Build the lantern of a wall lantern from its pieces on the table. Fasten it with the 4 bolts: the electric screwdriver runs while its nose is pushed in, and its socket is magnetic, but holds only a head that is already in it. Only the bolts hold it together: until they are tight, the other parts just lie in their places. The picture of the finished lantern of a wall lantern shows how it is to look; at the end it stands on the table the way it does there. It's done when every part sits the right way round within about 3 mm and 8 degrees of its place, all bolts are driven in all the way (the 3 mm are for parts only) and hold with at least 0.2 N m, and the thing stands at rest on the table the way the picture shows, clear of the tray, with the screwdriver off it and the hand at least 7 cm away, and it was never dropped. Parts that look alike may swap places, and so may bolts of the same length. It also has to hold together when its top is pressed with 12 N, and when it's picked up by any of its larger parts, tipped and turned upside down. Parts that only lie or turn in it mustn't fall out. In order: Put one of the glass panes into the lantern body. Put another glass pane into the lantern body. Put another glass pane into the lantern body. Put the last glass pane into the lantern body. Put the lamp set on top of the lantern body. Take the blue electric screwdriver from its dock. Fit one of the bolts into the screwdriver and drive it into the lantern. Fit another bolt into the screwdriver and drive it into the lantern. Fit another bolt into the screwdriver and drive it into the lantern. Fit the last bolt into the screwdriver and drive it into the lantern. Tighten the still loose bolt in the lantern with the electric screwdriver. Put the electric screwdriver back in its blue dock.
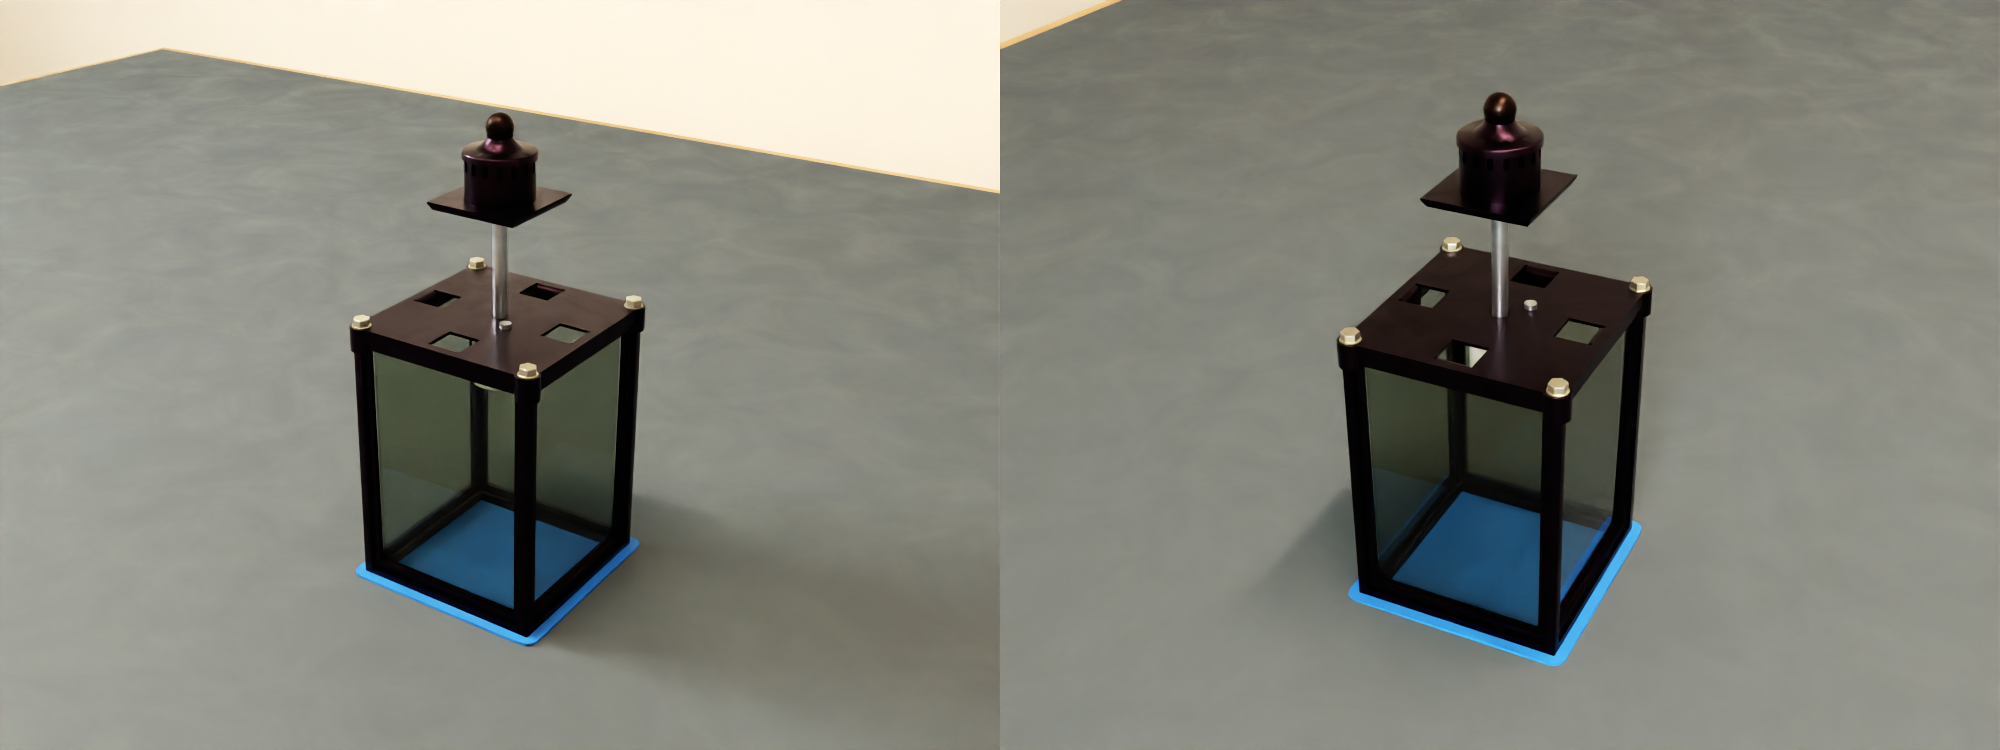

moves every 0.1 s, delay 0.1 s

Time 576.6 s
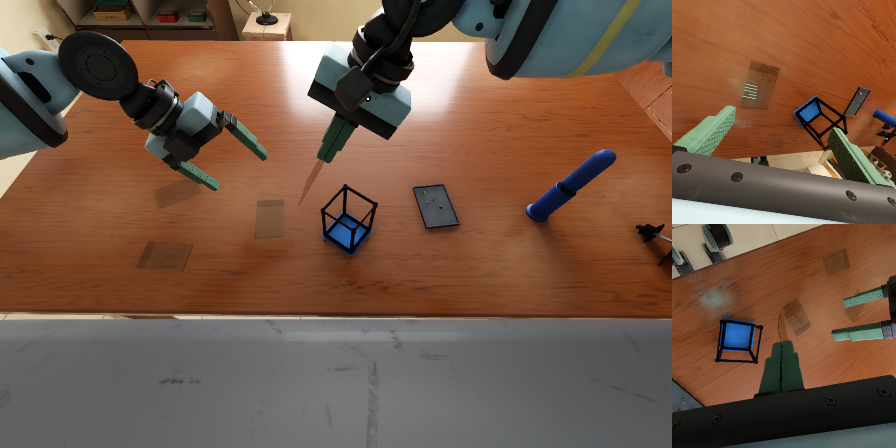C559 R496569320461592492409464523000e592522298 L454591331548588500586453520110e376539274 E500560

R506489501490512471500 L455525515497493513500
R504491502493511475500 L455523515498492513500
R503498502495510476500 L455523515498492513500e501499501
R502504502496510476500 L456521515498492513500
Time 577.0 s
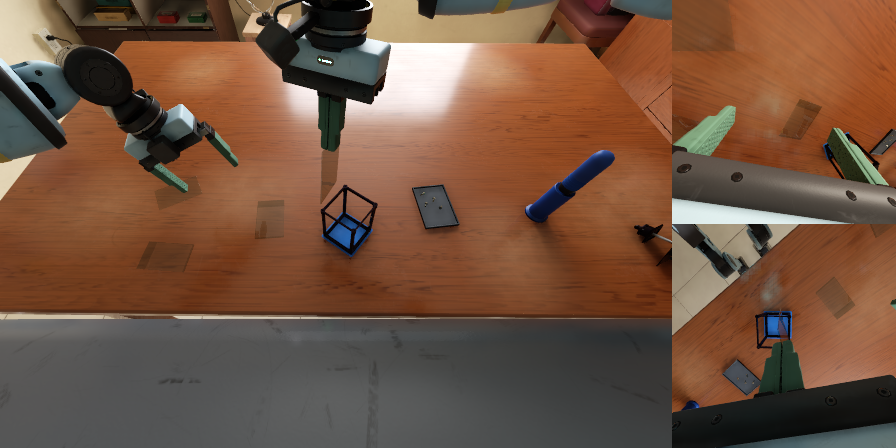C559 R499565321498598483409506541000e573510300 L435602338531595500590471532110e376539274 E500560

R501510502497510477500 L455521516498492513500
R501516502498509477500 L454522515498492513500
R501518502498507482500 L457520515499492512500
R500518501499504490500 L461519513500493511500e505501506
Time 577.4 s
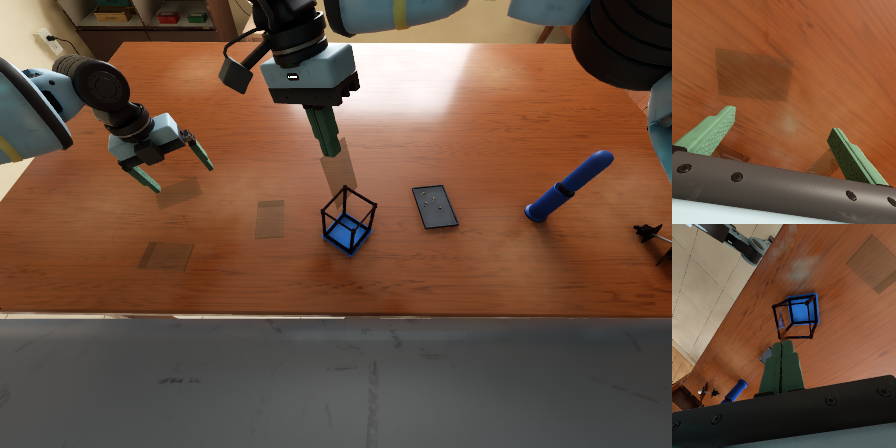C559 R499570322529593477423537552000e553510300 L415611344512599499590489543110e377540275 E500560

R501513501 L470515510500495509500
L480509508501496507500
R500500500 L489505505
L495503502500499502500
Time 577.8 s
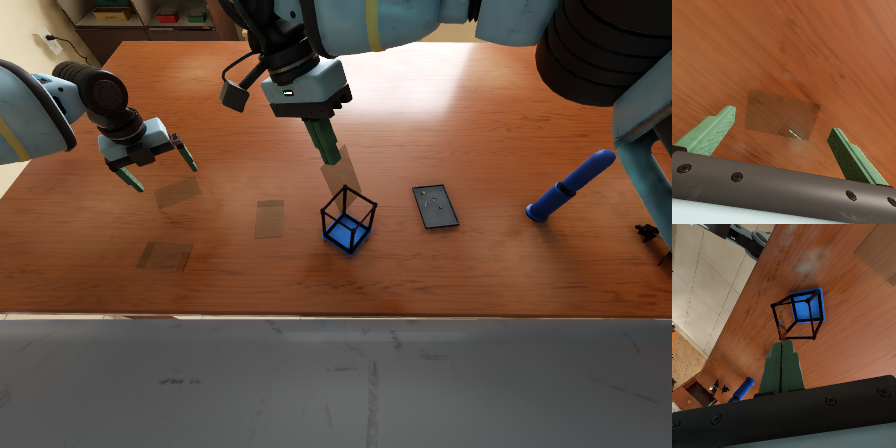C559 R499573322533591475427542554000e548513300 L404616348501600500587499549110e379541277 E500560

hold
L500499500500500500500
hold
hold
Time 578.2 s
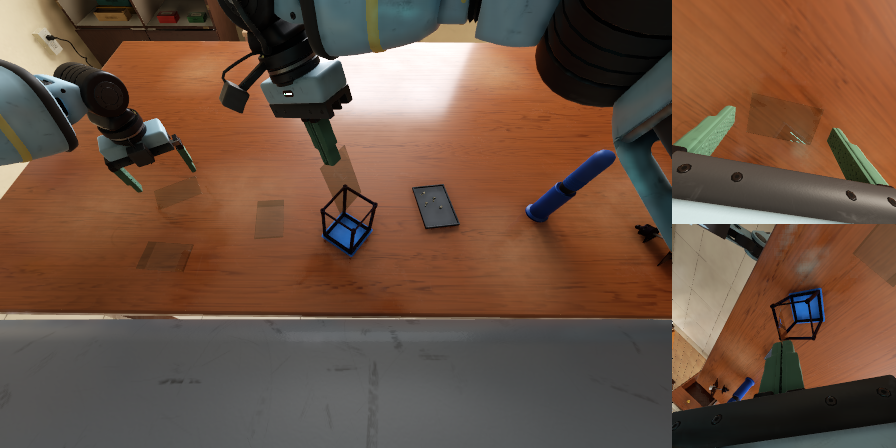C559 R499573322533591475427541554000e548513300 L402617348500600500587500550110e379541278 E500560

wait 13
R500502501
R501508502e499501500
R502513502
R502515501500501500500
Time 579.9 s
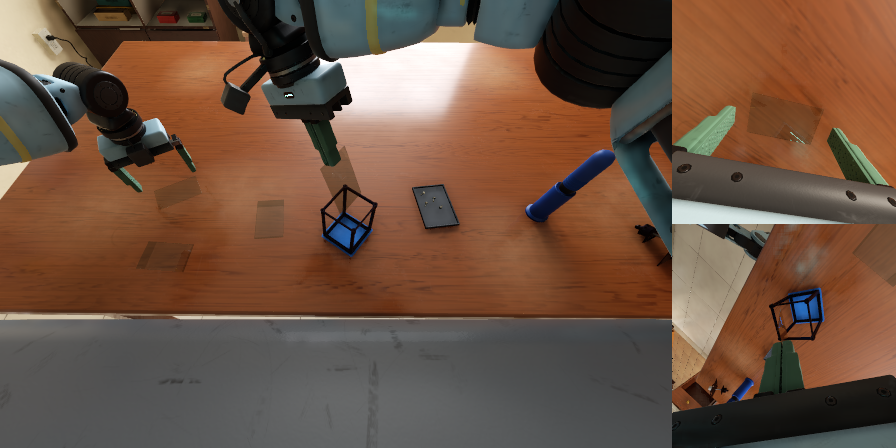C559 R499575323533591475427541554000e548514300 L402617348500600500587500550110e379541278 E500560

R503518500
R504523498
R506528496
R507533495
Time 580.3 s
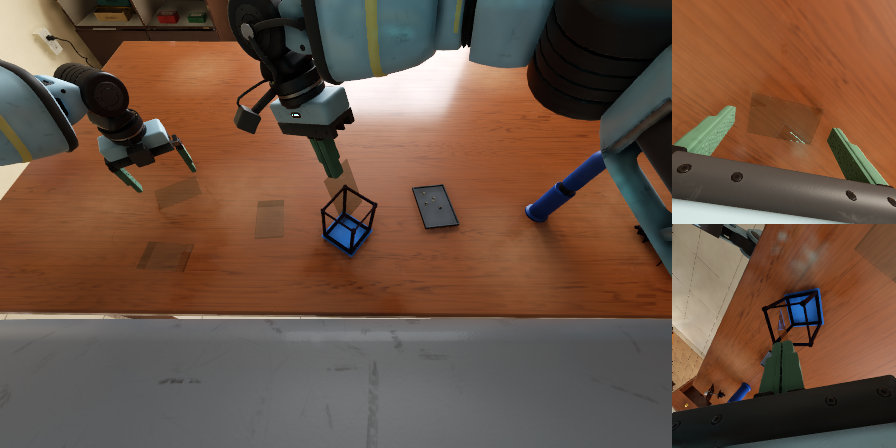C559 R501583323533591475427541554000e549518301 L402617348500600500587500550110e379541278 E500560

R507533495
R506531495
R505524496
R503516498
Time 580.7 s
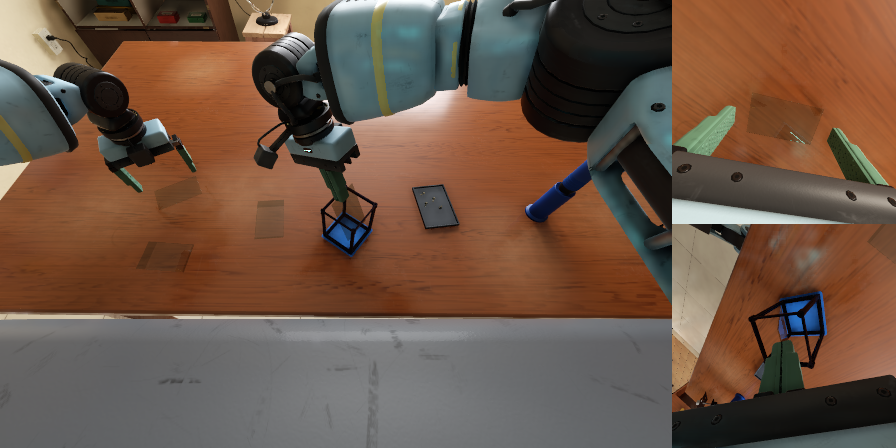C559 R504597320533591475427541554000e552525302 L402617348500600500587500550110e379541278 E500560

R502508499
R501503500
hold
R500500500
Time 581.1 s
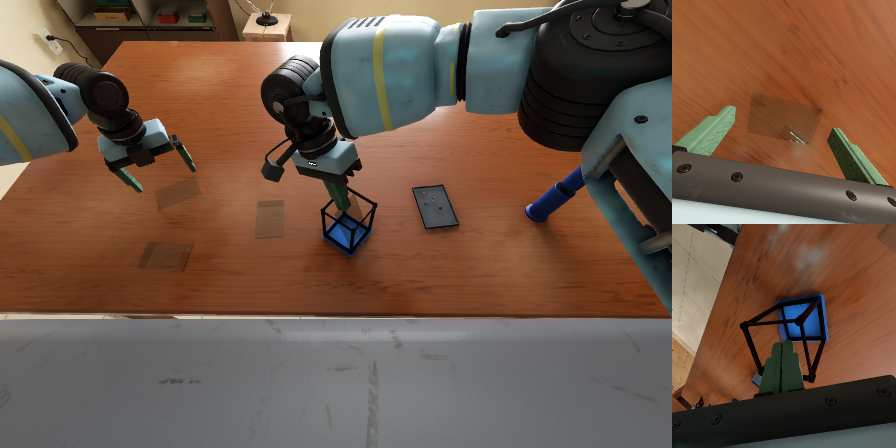C559 R505602320533591475427541554000e553527303 L402617348500600500587500550110e379541278 E500560

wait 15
R500501500
R500502499
R501503498
hold
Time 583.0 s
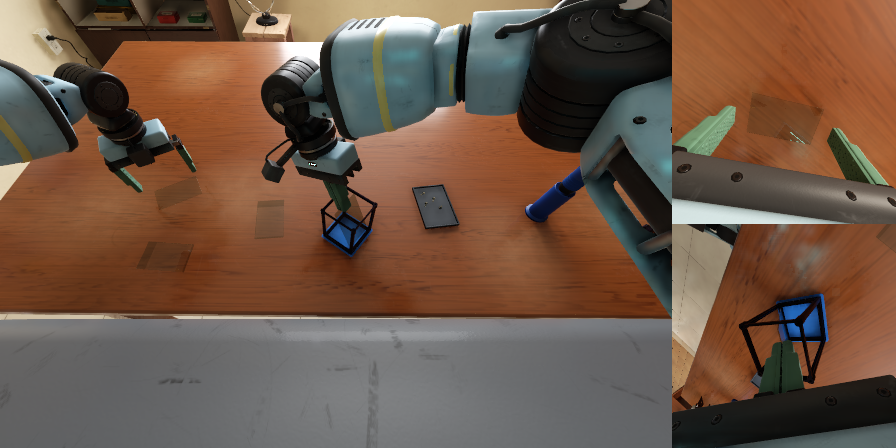C559 R505602320533591475427541554000e553527303 L402617348500600500587500550110e379541278 E500560

R500502500e499497500
R500502500 Le500500500
Re500499500
R500498500501500500500 Le501496500
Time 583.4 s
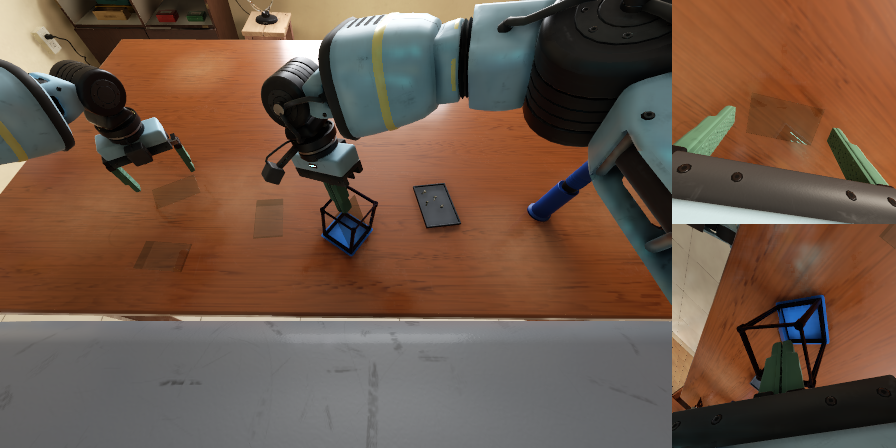C559 R505602318533591475427542554000e553525302 L402616347500600499587500550110e379541277 E500560

R502504498
hold
R501504498
R500502499
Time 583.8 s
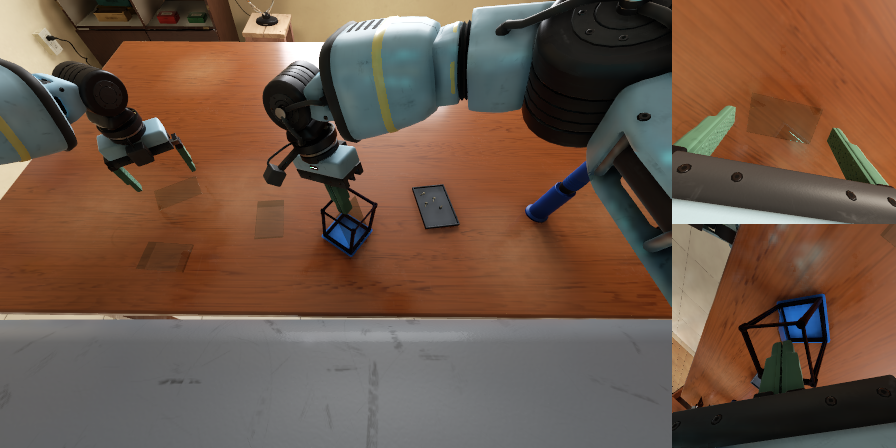C559 R505603319533591476427541555000e553526303 L402617348500600500587500550110e379541278 E500560

hold
R500502500
hold
R501501500
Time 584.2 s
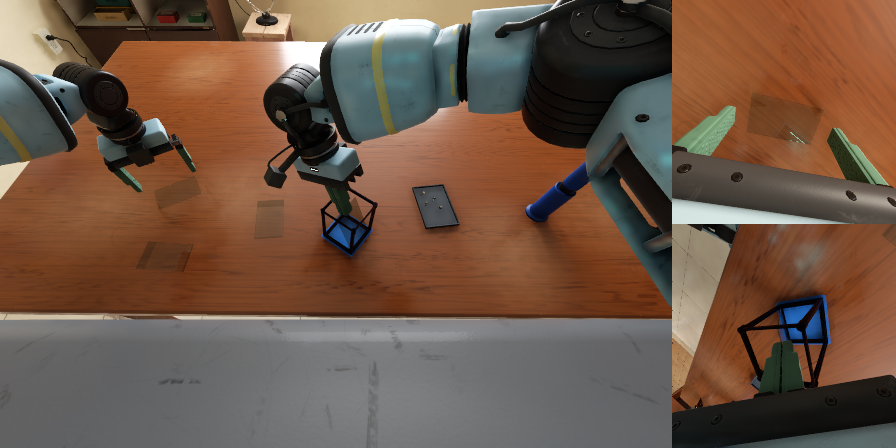C559 R505604319533591476427541555000e553526303 L402617348500600500587500550110e379541278 E500560

R501501500
R501502499
R501503499
R500500500
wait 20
R501500500
R502499499500500500514
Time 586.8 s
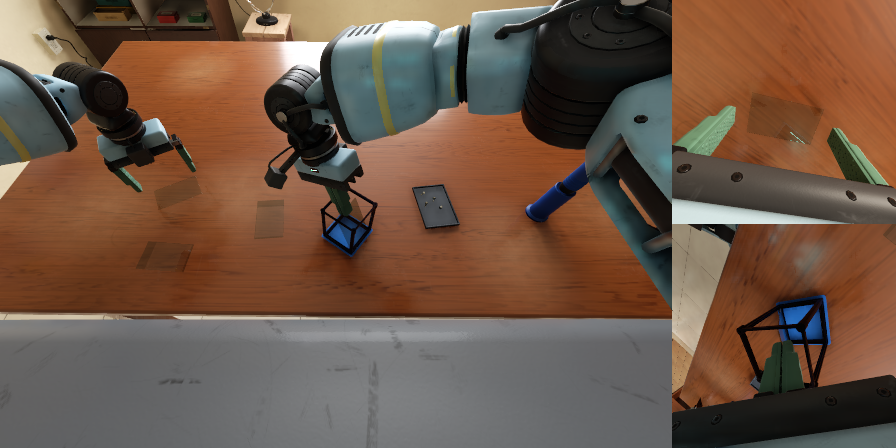C559 R505604319533591476427541555000e553526303 L402617348500600500587500550110e379541278 E500560

R504498497499500499510
R506497496499500498509
R507495495498500497500
R508494494498500497507
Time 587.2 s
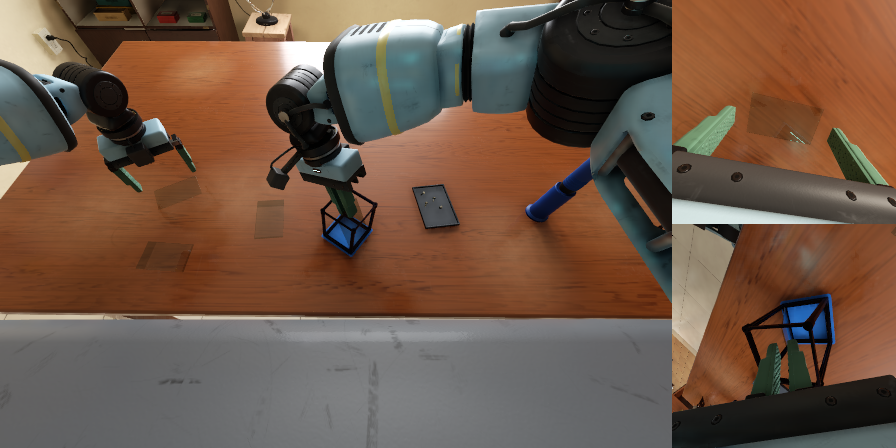C559 R507603318534590475427543554017e554525303 L402617348500600500587500550110e379541278 E500560

R508495493498500497500
R508495493498500497500
R507496494498500497500
R506497495498500497500
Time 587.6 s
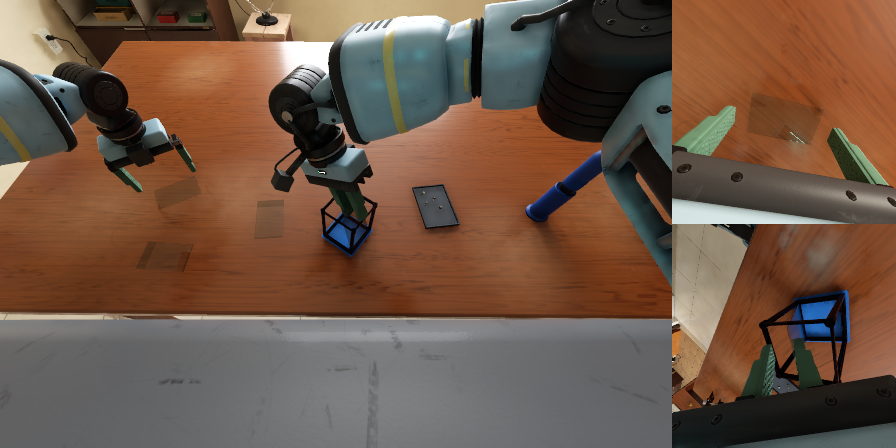C559 R510601315538588472429547553024e556524303 L402617348500600500587500550110e379541278 E500560

R505499496498500498500
R505499496
R505500497
R504500498
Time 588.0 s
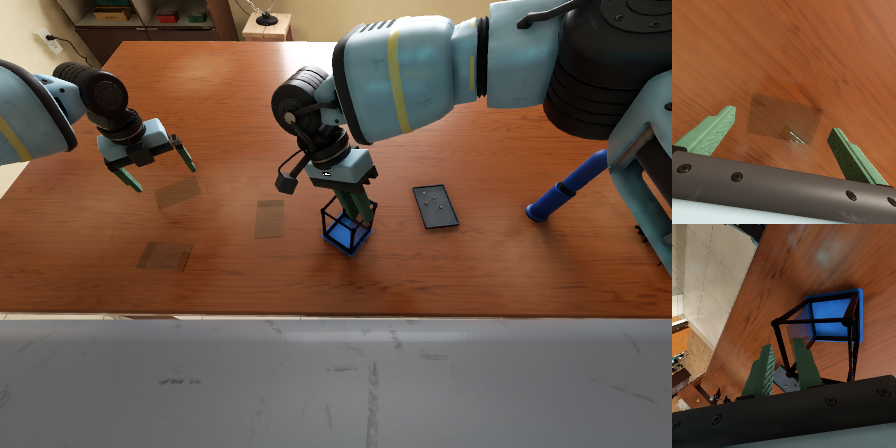C559 R513600313541586470431550552024e557523303 L402617348500600500587500550110e379541278 E500560

R502500498
R502499499
hold
hold
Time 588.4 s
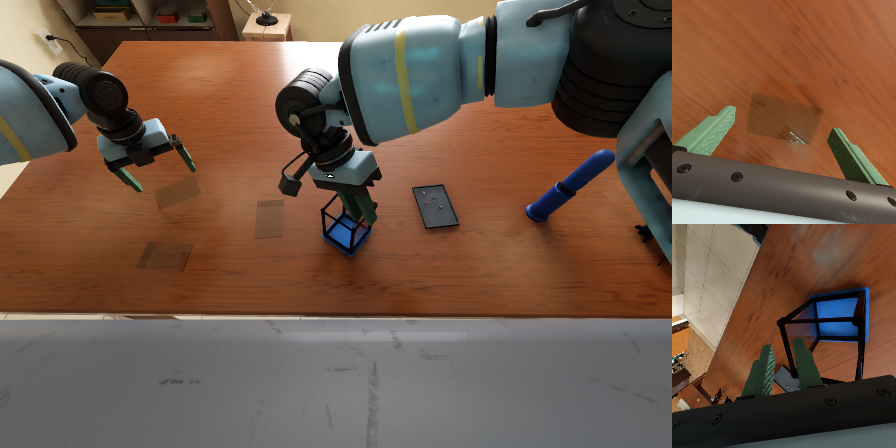C559 R514600312541586470431551552024e558523303 L402617348500600500587500550110e379541278 E500560

hold
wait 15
R500500500500500500492
hold
hold
